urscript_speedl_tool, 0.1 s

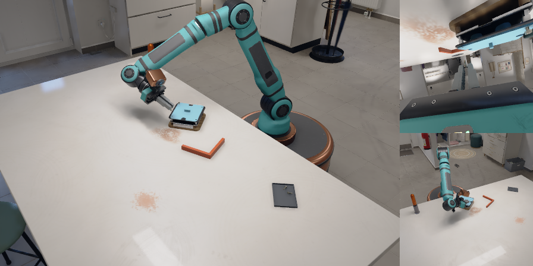R -129 831 1416, 77 37 -52, 56 1 83, 8. Base. Camera 1691, 0 57 82, 100 0 0

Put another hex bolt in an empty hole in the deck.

speedl(in_tool([0.050, 0.004, 0.025, -0.01, -0.15, 0.03]), a=5)
rq_move(255)
set_base([0.000, 0.000, 0.00])
